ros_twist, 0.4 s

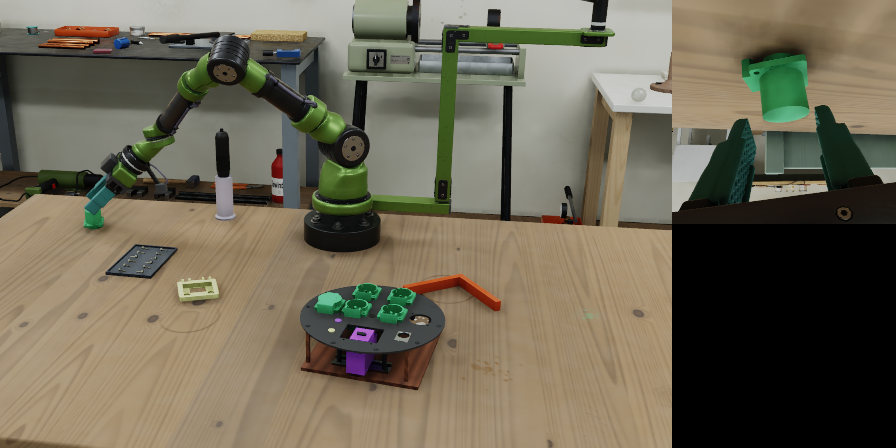R 27 -563 821, 15 -70 -70, 94 32 -12, 48. Camera 1726 242 1466, -92 -14 -36, -15 99 1

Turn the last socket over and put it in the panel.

twist: {linear: {x: 0.001, y: 0.001, z: -0.046}, angular: {x: 0.00, y: 0.00, z: 0.02}}
gripper: {position: 0.048}
